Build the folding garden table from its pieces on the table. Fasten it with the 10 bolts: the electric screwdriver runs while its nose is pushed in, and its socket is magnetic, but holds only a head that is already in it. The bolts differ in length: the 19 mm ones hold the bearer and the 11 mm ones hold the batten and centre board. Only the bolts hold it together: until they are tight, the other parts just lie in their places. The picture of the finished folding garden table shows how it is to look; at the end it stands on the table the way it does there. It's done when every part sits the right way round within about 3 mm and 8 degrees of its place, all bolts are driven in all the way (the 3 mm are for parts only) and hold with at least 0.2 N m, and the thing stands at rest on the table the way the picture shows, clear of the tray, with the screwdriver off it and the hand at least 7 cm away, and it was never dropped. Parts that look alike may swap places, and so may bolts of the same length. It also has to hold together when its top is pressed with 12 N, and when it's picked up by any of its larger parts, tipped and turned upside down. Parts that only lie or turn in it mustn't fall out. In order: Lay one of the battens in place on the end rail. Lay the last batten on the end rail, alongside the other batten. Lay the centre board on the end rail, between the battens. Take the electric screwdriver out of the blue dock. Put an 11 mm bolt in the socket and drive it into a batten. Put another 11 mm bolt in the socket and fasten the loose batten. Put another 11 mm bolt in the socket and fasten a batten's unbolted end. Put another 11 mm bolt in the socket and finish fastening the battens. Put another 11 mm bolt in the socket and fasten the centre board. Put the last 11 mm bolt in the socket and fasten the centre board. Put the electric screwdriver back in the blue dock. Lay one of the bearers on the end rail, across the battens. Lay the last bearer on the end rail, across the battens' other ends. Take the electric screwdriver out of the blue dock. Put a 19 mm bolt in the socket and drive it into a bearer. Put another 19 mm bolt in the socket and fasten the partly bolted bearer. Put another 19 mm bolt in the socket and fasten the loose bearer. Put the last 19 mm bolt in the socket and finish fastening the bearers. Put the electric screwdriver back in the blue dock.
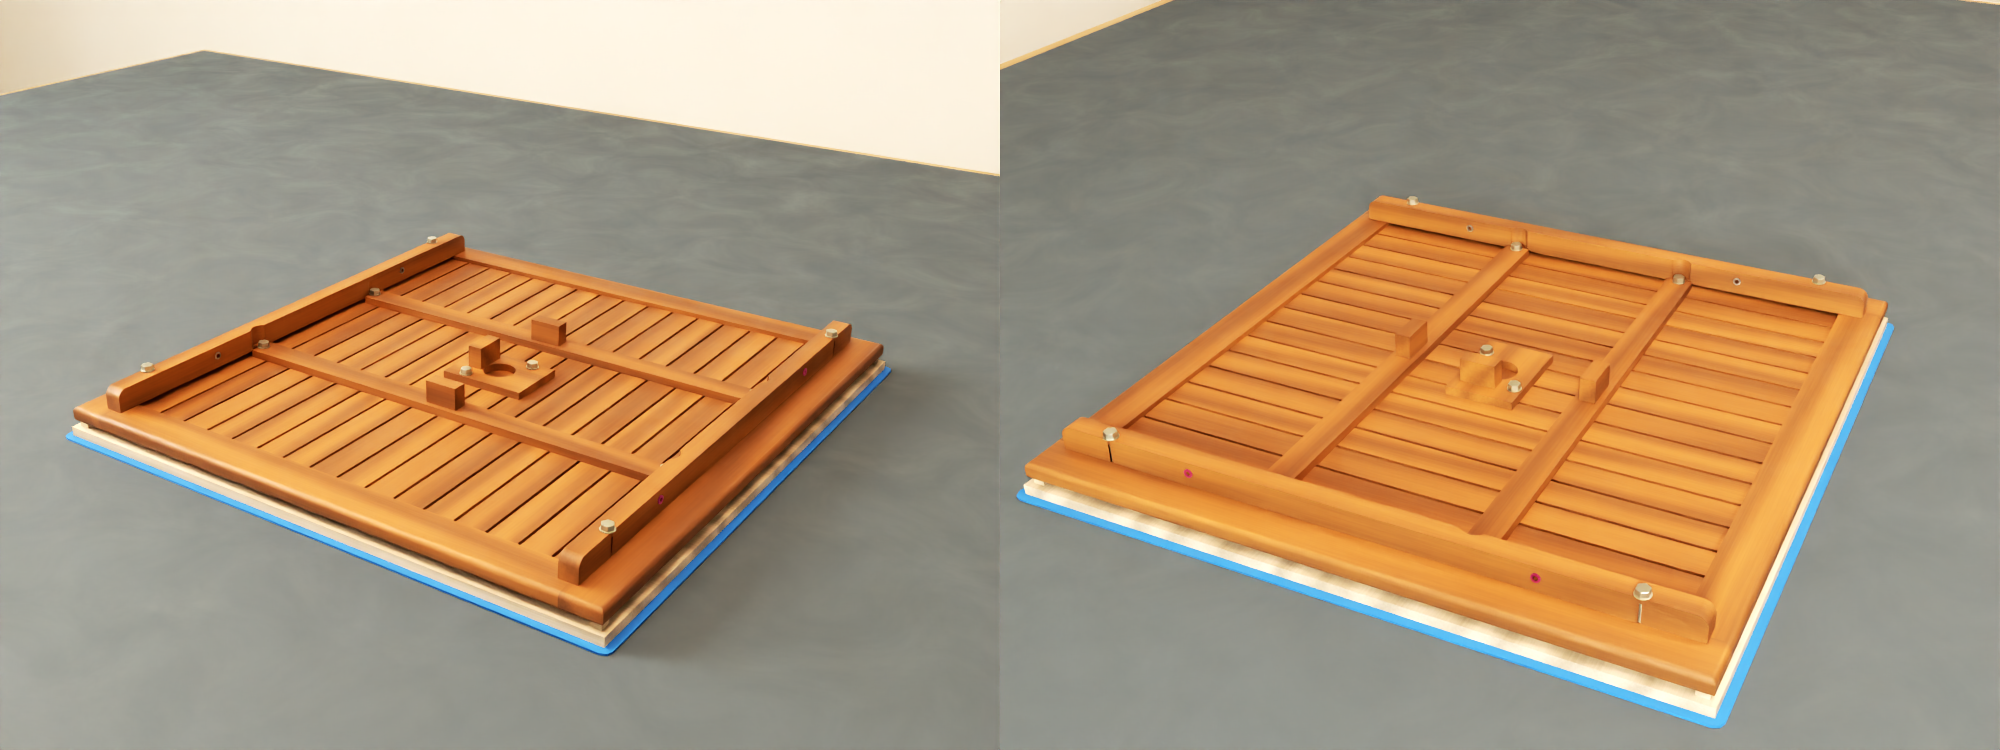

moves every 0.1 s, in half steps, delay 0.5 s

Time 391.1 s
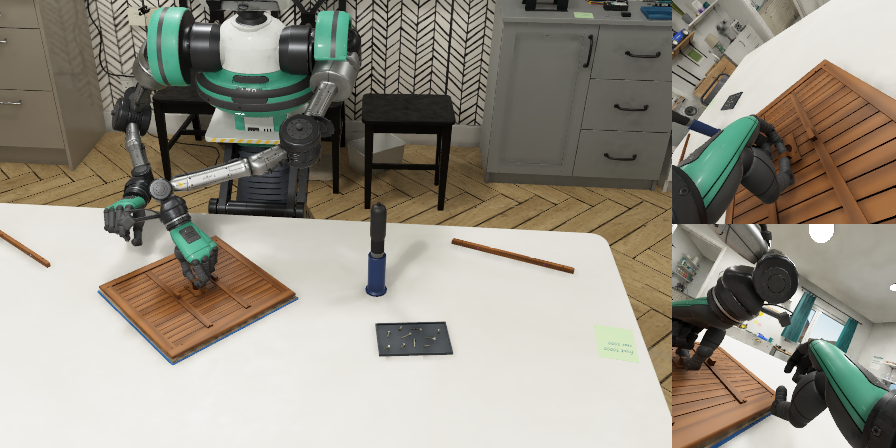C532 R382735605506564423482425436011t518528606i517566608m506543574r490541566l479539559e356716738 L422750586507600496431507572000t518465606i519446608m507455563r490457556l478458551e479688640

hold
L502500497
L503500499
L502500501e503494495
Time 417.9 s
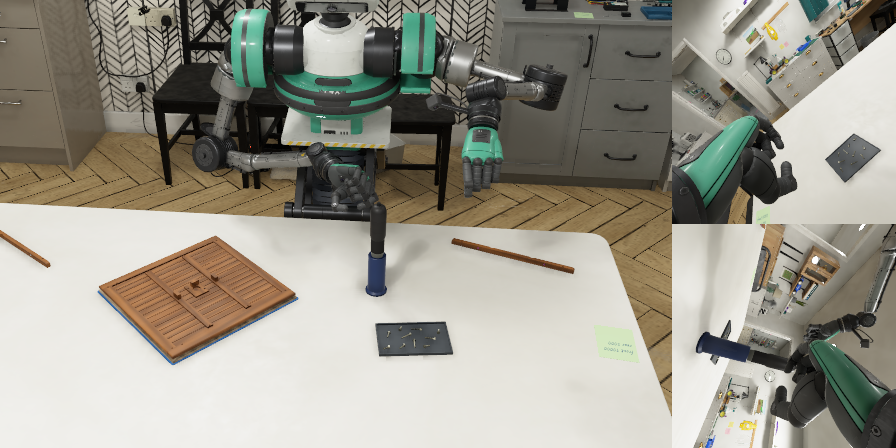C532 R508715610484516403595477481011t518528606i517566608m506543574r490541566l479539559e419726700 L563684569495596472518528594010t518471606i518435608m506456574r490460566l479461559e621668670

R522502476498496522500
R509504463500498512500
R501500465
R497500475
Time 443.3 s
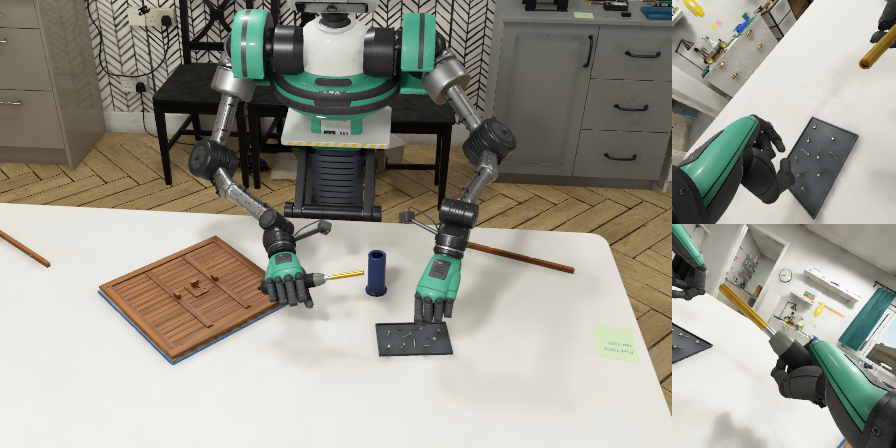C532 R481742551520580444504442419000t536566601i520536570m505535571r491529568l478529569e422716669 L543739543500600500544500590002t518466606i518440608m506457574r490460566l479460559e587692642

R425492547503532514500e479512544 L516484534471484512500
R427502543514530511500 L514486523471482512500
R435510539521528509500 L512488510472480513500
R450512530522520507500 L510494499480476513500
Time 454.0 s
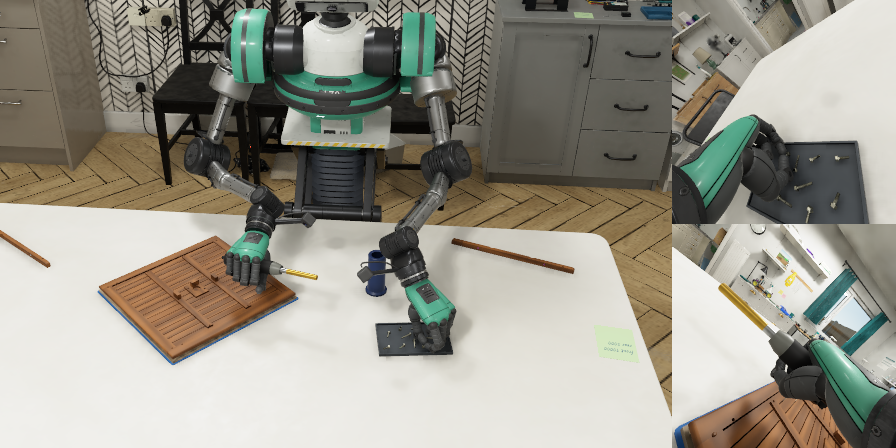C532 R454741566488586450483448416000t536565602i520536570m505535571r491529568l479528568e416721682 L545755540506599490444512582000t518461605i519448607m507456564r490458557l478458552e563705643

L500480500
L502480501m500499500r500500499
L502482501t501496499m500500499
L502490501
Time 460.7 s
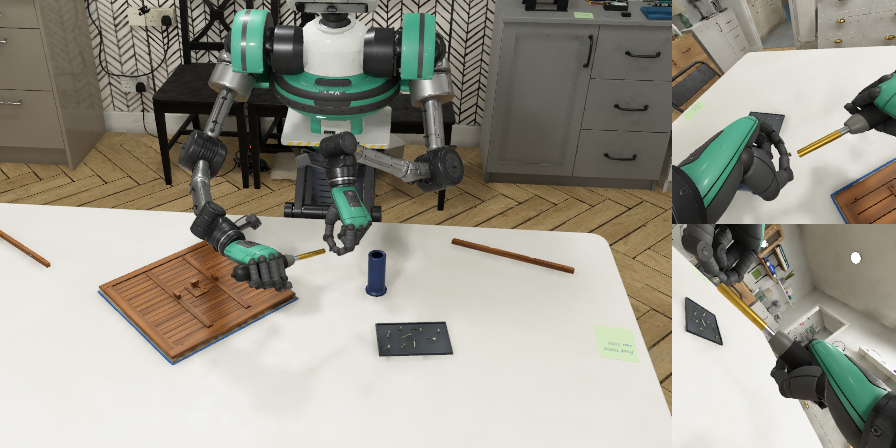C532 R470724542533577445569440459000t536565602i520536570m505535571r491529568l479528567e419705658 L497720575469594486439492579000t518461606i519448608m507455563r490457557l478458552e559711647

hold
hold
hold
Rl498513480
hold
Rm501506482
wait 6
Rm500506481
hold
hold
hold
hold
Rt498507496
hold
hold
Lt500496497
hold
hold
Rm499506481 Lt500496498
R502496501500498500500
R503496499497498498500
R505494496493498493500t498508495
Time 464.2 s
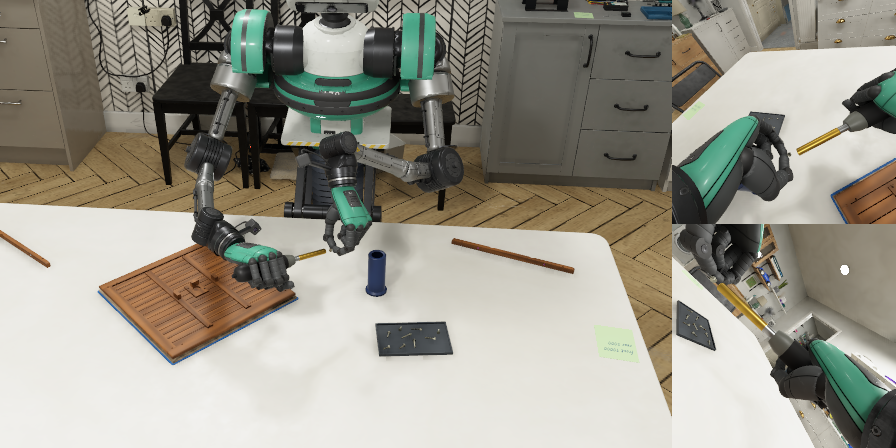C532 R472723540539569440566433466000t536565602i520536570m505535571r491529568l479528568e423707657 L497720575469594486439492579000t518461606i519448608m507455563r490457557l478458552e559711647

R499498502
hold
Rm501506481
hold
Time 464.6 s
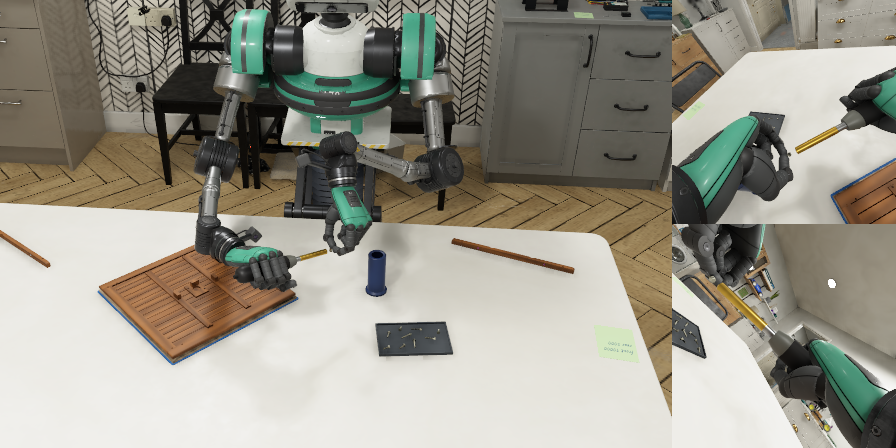C532 R473722539544562436562427472000t536565602i520536570m505535571r491529568l479528568e427708657 L497720575469594486439492579000t518461606i519448608m507455563r490457557l478458552e559711647

hold
hold
hold
hold
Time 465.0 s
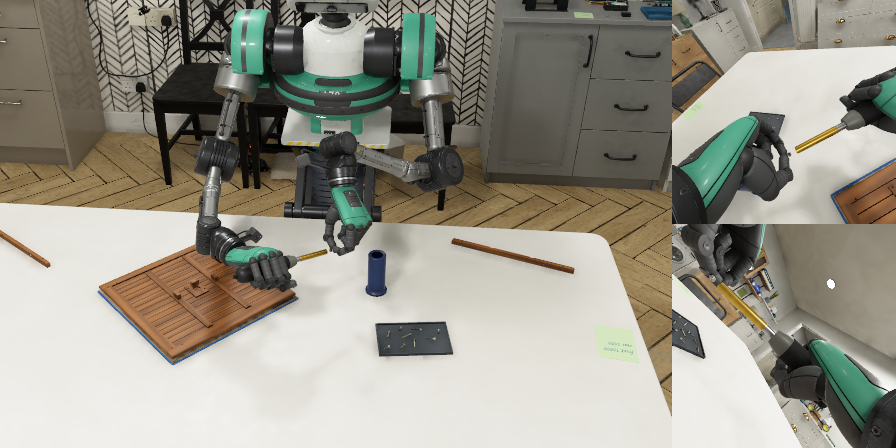C532 R473722539544562435562426472000t536565602i520536570m506535571r491529568l479528568e427709657 L497720575469594486439492579000t518461606i519448608m507455563r490457557l478458552e559711647

Rl499513480
hold
Rm500506482
hold
hold
Rt497508494
hold
hold
hold
Rl498513480
Rt498507496
hold
Rm499506481
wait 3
Rt498507496
hold
Rm500506481
hold
hold
R502500504505500503500
R503502507508502505500
R505502508509502508500
R505502510509502508500
R505500508
R503500507503500502500m501506481
Rt498507495
R503498502
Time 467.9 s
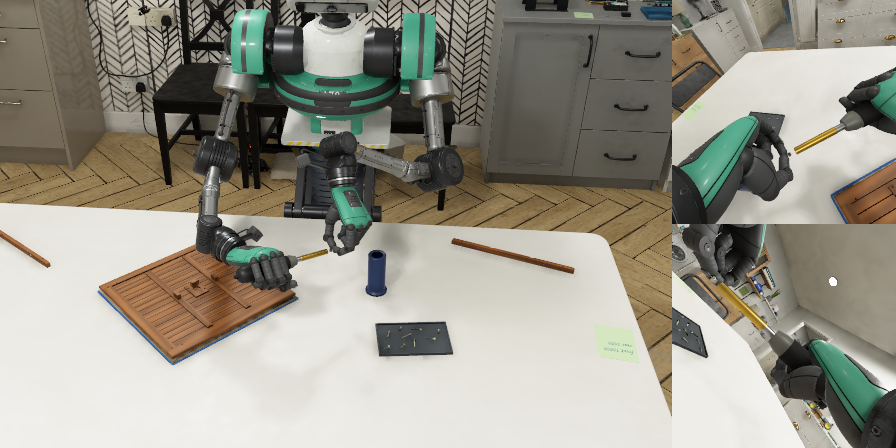C532 R473722539543564436563428470000t536565602i520536570m505535571r491529568l479528568e426708658 L497720575469594486439492579000t518461606i519448608m507455563r490457557l478458552e559711647

R503498502
hold
R503496502498500496500
R503494499489498491500
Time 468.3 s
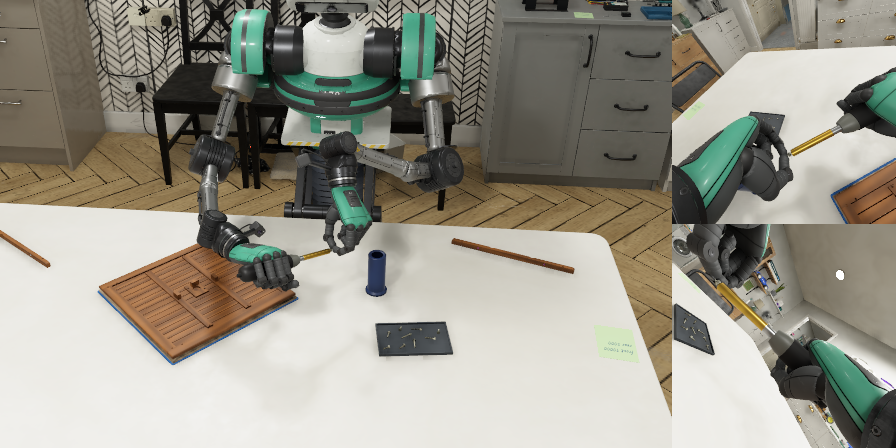C532 R474723541540568438565432467000t536565602i520536570m505535571r491529568l479528568e424708658 L497720575469594486439492579000t518461606i519448608m507455563r490457557l478458552e559711647

R506492499484496487500m500506482
R504490498483496486500
R504490498483496486500t498506496
R504490498483496486500
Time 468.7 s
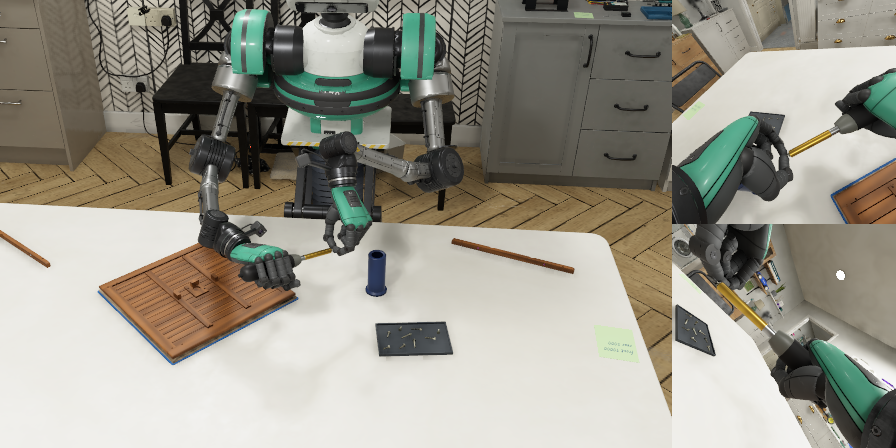C532 R475723541540568439565432467000t536566602i520536570m506535571r491529568l479528568e424709659 L497720575469594486439492579000t518461606i519448608m507455563r490457557l478458552e559711647

R504492498488498490500
hold
hold
Rt498506497
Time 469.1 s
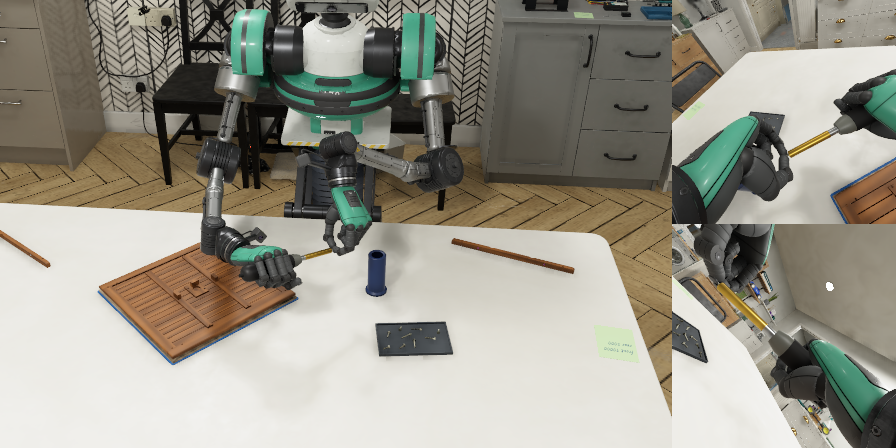C532 R476722540546559434560424475000t536566601i520536570m506535571r491529568l479528568e428711659 L497720575469594486439492579000t518461606i519448608m507455563r490457557l478458552e559711647

hold
hold
hold
hold
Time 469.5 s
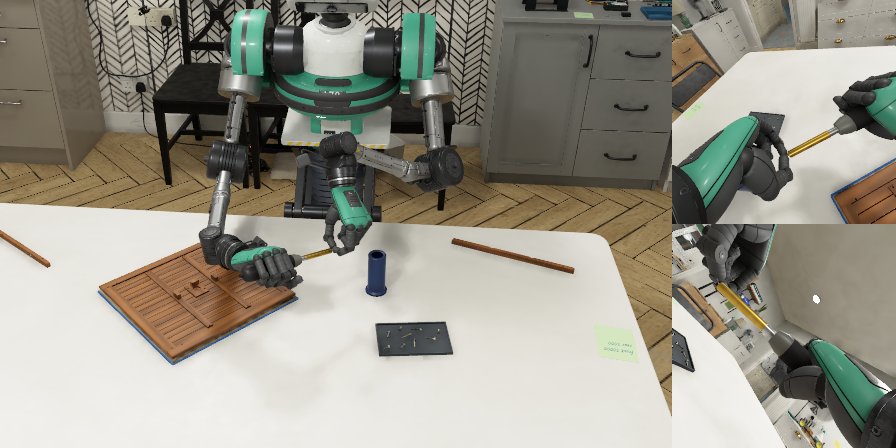C532 R477720540551549429554418483000t536565601i520536570m506535571r491529568l479528568e433711658 L497720575469594486439492579000t518461606i519448608m507455563r490457557l478458552e559711647

hold
R500498500500500500500m499506482
hold
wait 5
Rm500506482
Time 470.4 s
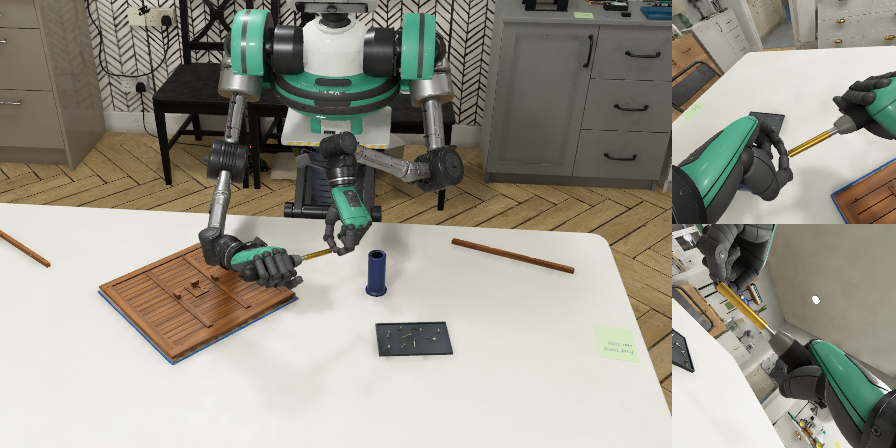C532 R477720540551549429554418483000t536565602i520536570m505535571r491529568l479528568e433711658 L497720575469594486439492579000t518461606i519448608m507455563r490457557l478458552e559711647

hold
hold
hold
hold
Rt498507495
hold
hold
hold
Rm501506481
hold
Rt498506496
Ri500507486
hold
Rt498506497
Rm500507482
hold
hold
hold
hold
hold
hold
Ri500507485m499506482
hold
hold
hold
hold
hold
hold
Rm500506481
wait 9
Rl498512479
Lt500498499i500502499
Lt500501500i500501500
Rm501506482 Li500499500
Rt497507495 Lt500502500i500498500
Lt500503500i500497500
Lt500505500i499493500m500500502r500501502l500501501
Lt500505501i499493500m500501506l500500503
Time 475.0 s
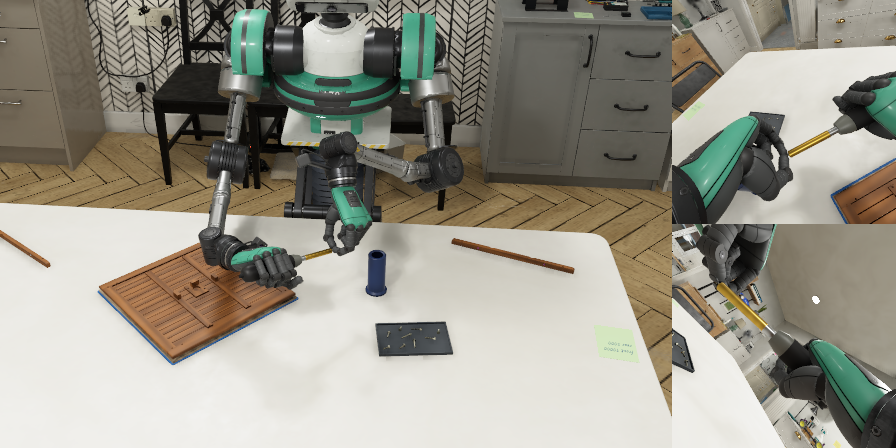C532 R477720540551549429554418483000t536565602i520537570m505535571r491529568l479528567e433711658 L497720575469594486439492579000t518461606i519448608m507455563r490457557l478458552e559711647

Lm500501507r500502506l500502505
Rm500507482l498513479 Lm500501507r500500504l500501503
Rt498506497 Lr500500503l500500503
Lr500500502l500500502
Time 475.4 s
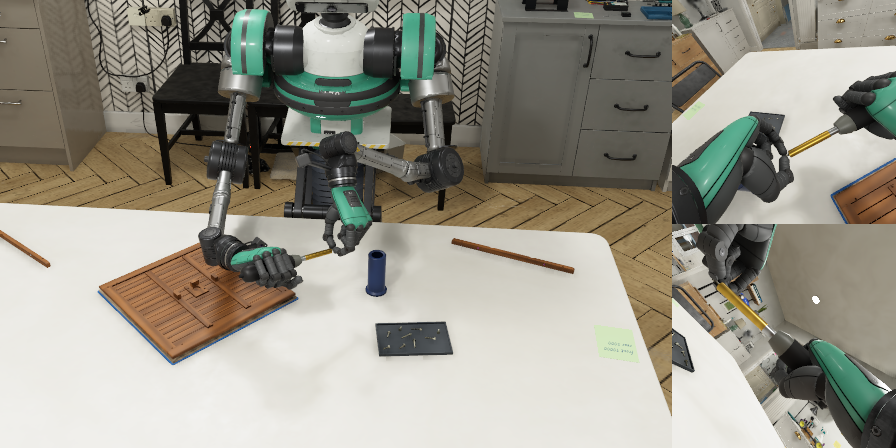C532 R477720540551549429554418483000t536565601i520537570m506535571r491529568l479528567e433711658 L497720575469594486439492579000t517463606i519446608m507455563r490457557l478458552e559711647

Rl499513479 Lm499499502r500500502
R497498501 L501498503r500500502l500500501
R492496497 L502498504r500501502l501501502
R482494491 L507500504r500501502
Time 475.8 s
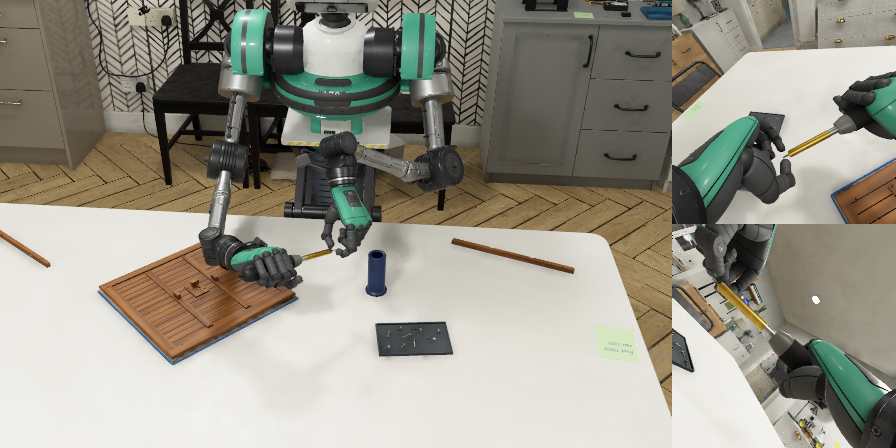C532 R477720540551549429554418483000t535566601i520537570m506535571r491529568l479528567e433711658 L497720575469594486439492579004t517467607i518439608m507457572r490459562l478460556e559711647

R472490484 L512502503
R457486486501500503500 L528504494501496498500t500498499i500502499
R441478500m499506482 L549506479502494497500t501496498i501504498m500500498r500499498l500500498
R425468520501502506500 L567512462504488493500t501495498i501505498m500500497r500500497
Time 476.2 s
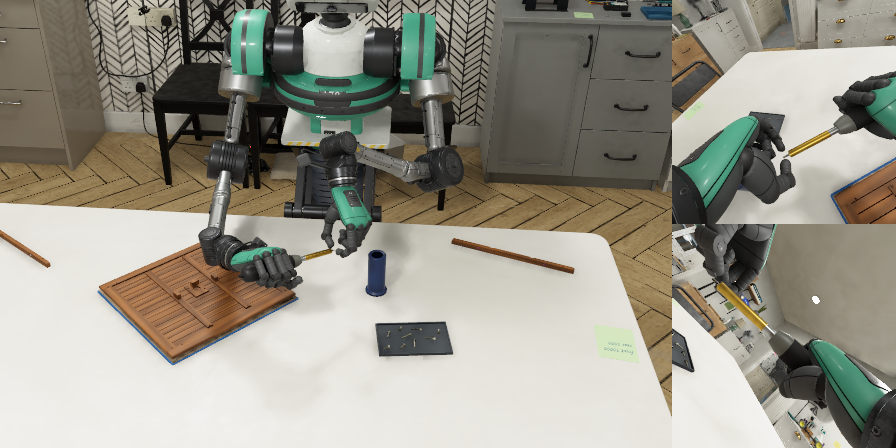C532 R477720540551549429554418483000t536565602i520537570m506535571r491529568l479528567e433711658 L497720575469594486439492579005t517468607i518439608m506456574r490459564l478460558e559711647

R417462539500504507500l498513480e433518545 L575518453505482492500m500500497r500500497l501500497
R415460550501506510500 L569522452508474488500t499501501i499498501m500500502r500500502l500500501
R416460553500508512500 L560526458510470485500m500500502r500500502
R416460553500508514500 L550530463511468483500m500500502r500500502
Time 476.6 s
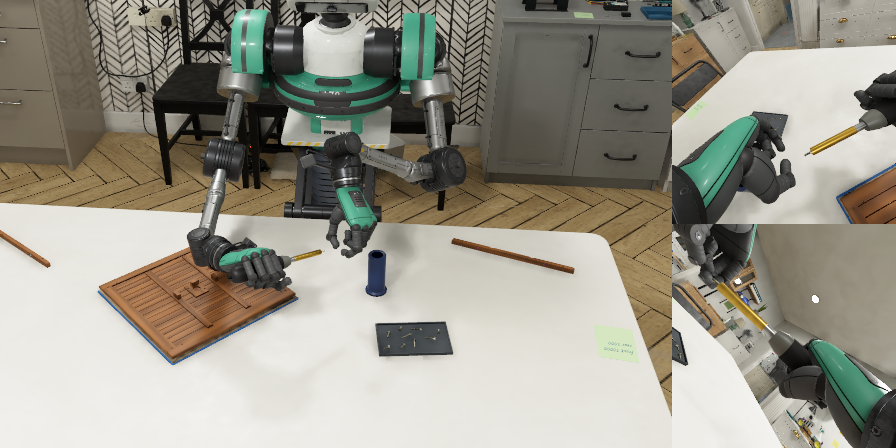C532 R470719537551549429555418483000t536565602i520537570m506535571r491529568l479528567e431708656 L501721574469594486438492578004t517467606i518440608m506456574r490460566l479461560e561711648

R415460554500510519500e425498561 L545534467511466483500m500500501r500500501l500500501
R414464556499514523500m500506481 L538534470511466483500t500501500m500500501
R413470558499518528500e421484570 L535532472511466483500
R416474555497520531500t498507495 L531532475509468482500
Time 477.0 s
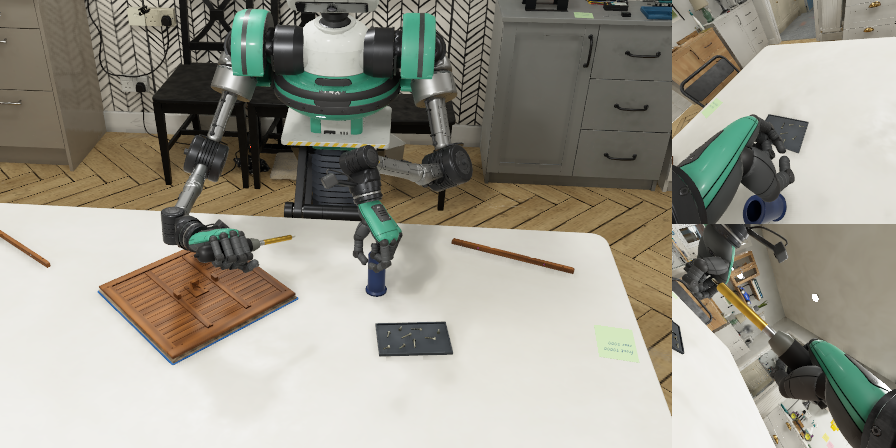C532 R455713543547551428558421482000t536565602i520537570m505535571r491529568l479528567e420711663 L514724566476596486429492570000t518463605i519443607m506456571r490460564l479461557e564709647

R426478552498520532500 L530534476509468482500
R434482547498520532500e437464564 L526538481510474485500
R441486540498520532500 L520542487507480490500
R446492536497520534500i500507484 L513540494504488493500
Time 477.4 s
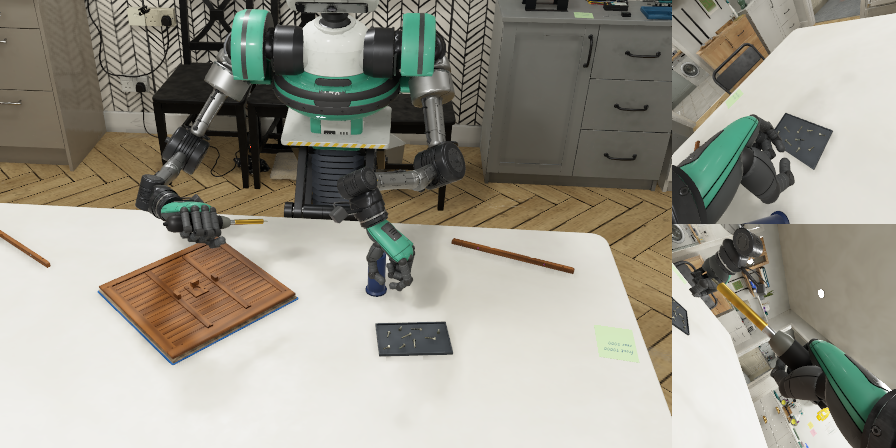C532 R435705555532556423567430476000t536565602i520537570m505535571r491529568l479528567e405711675 L525732558491599491413497549002t517466606i518440608m506457574r490460566l479461560e559705642

R448494536499520535500m501506482 L506530499
R451496535499520535500 L500518500
R456496531498520532500t499506496
R460498529498520532500
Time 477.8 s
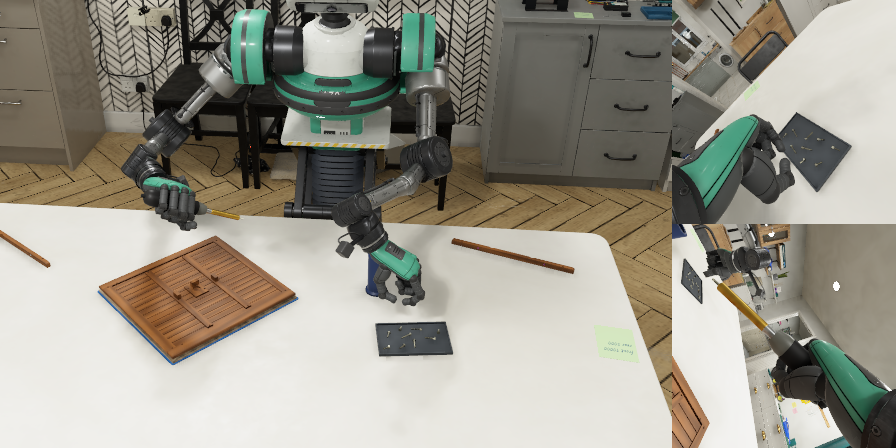C532 R421702564511558419576443469000t536566601i520537570m505535571r491529568l479528567e391706689 L531738554502600497406503533002t517466606i518440608m506456574r490460566l479461560e551699637

R461500527498520532500t498506497
R463504528499522535500
R462502525497522534500m500506482
R462502525498522532500
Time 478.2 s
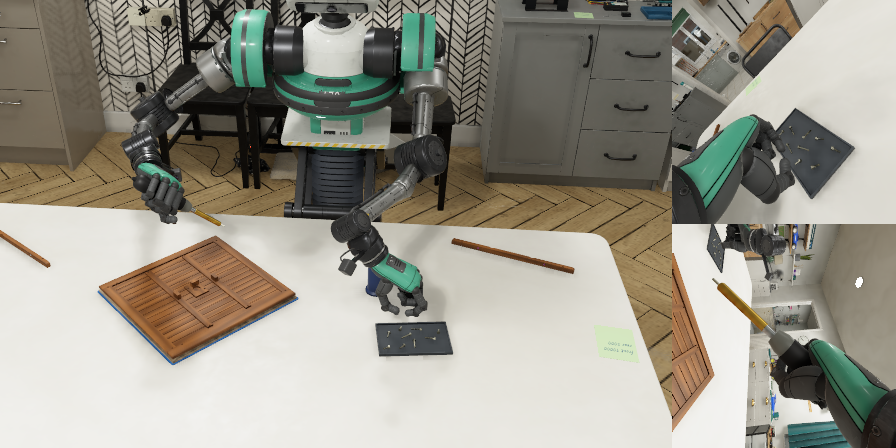C532 R408700572482555418583464457000t536566601i520537570m506535571r491529568l479528567e383698700 L532745554505600500404505528002t517466606i518440608m506456574r490460566l479461560e547698636

R462502525498522532500
R464504527500522533500 L502500501
R465506525499522535500
R465506525497522534500
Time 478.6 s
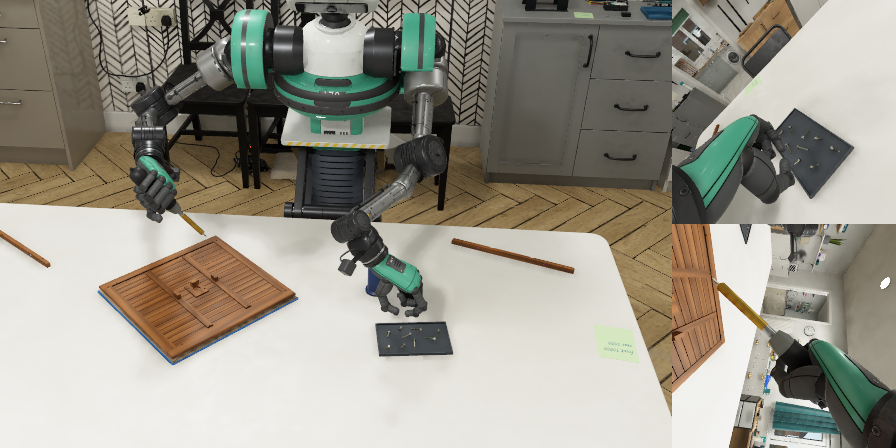C532 R399701577459546421582482446000t536565602i520537570m506535571r491529568l479528567e381697707 L532745554505600499404505528002t517466606i518440608m506456574r490460566l479461560e547698636

R464508522497524534500
R464508522498522532500
R467512522498522532500
R472518518499518528500
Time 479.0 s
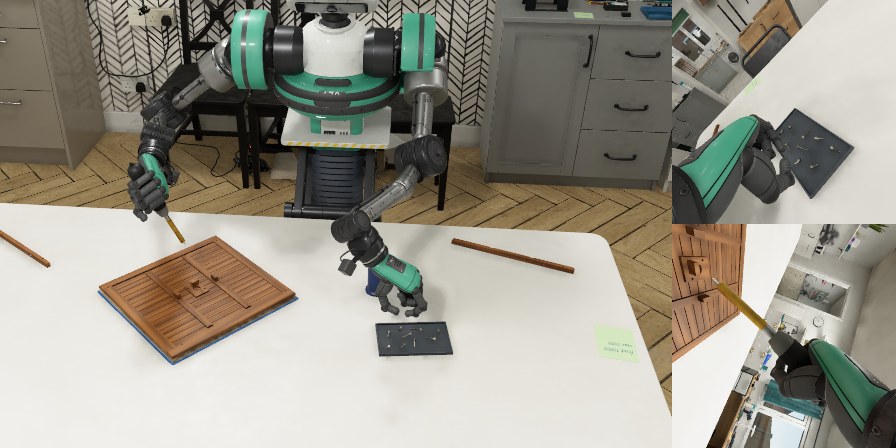C532 R391701583439533428576499435000t536565602i520537570m506535571r491529568l479528567e386703712 L532745554505600499404505528002t517466606i518440608m506456574r490460566l479461560e547698636

R482528512500514519500m499506482e544534509
R488530507501508510500
R497532505r498511483
R499524502
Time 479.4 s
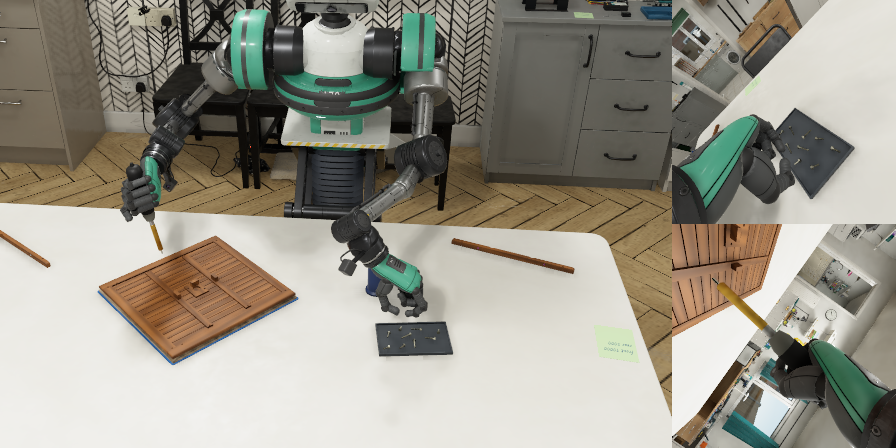C532 R383702587423514438564513424000t536565602i520537570m506535571r491529568l479528567e392709715 L532745554505600499404505528002t517466606i518440608m506456574r490460566l479461560e547698636

hold
R500502500
hold
Rm500506482
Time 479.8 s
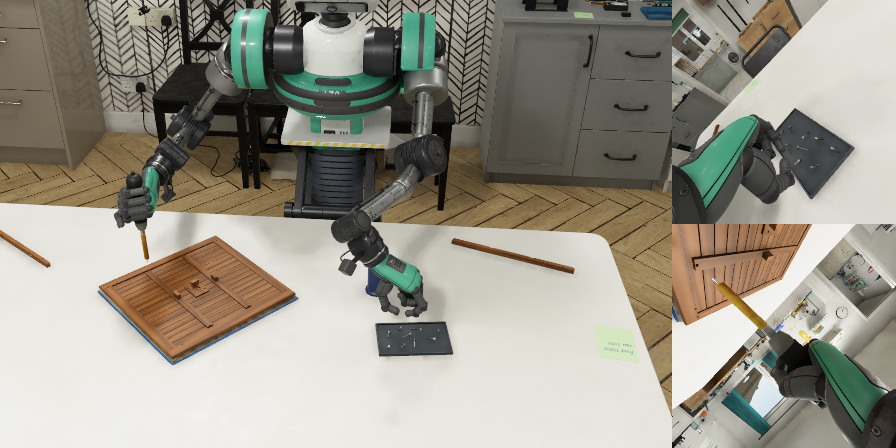C532 R379706590417504444555520419000t536565602i520537570m505535571r491529568l479528567e400715717 L532745554505600499404505528002t517466606i518440608m506456574r490460566l479461560e547697636

hold
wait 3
Rr499511483
hold
hold
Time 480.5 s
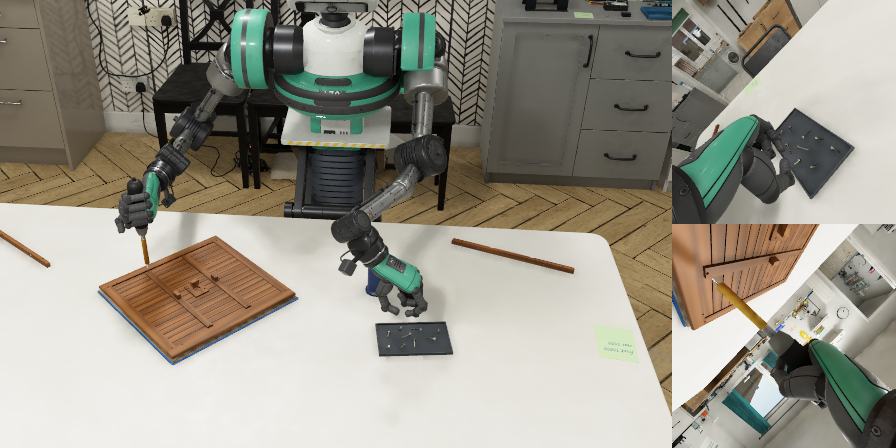C532 R379709590417504444555520419000t536565602i520537570m505535571r491529568l479528567e401717718 L532745554505600499404505528002t517466606i518440608m506456574r490460566l479461560e547697636

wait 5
Rm501506482
hold
hold
hold
hold
Rm500507482
